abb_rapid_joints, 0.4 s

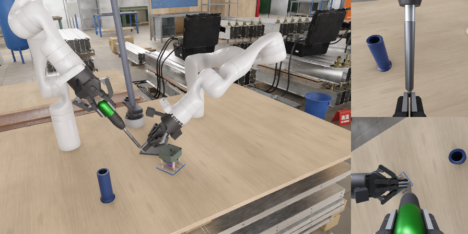R joints 3 4 7 114 -35 61 7, 408 -203 290, 14 48 -87, -22 -84 -50, 32. L joints -14 74 -77 98 42 34 45, 440 -89 132, -19 -73 -66, -97 25 0, 2. Camera 1184 -330 605, -82 39 -43, 45 89 -3
T_ROB_R: MoveAbsJ [2.5,3.9,7.2,114.3,-34.9,60.5,7.0], vmax, fine, tool0;
T_ROB_R: g_MoveTo 32.2;
T_ROB_L: MoveAbsJ [-14.0,74.2,-77.3,97.9,42.3,34.3,45.1], vmax, fine, tool0;
T_ROB_L: g_MoveTo 1.5;

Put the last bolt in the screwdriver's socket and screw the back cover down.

T_ROB_R: MoveAbsJ [2.5,3.8,7.3,114.2,-35.0,60.5,6.9], vmax, fine, tool0;
T_ROB_R: g_MoveTo 0.4;
T_ROB_L: MoveAbsJ [-13.8,74.3,-77.3,97.6,42.2,34.5,45.3], vmax, fine, tool0;
T_ROB_L: g_MoveTo 0.0;
